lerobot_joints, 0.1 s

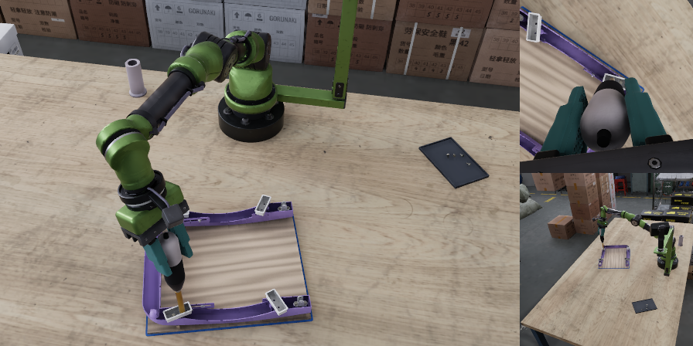R joints 1 55 -18 32 -3 108 75, 603 -6 213, 14 27 -95, 87 -50 -1, 36. Camera 1114 230 961, -69 -13 -71, -18 98 0
{"j1.pos": 1.4, "j2.pos": 55.1, "j3.pos": -17.6, "j4.pos": 32.0, "j5.pos": -3.3, "j6.pos": 107.8, "j7.pos": 75.1, "grip.pos": 39}

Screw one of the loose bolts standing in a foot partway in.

{"j1.pos": 1.3, "j2.pos": 55.3, "j3.pos": -17.7, "j4.pos": 31.6, "j5.pos": -3.5, "j6.pos": 108.1, "j7.pos": 75.2, "grip.pos": 0}
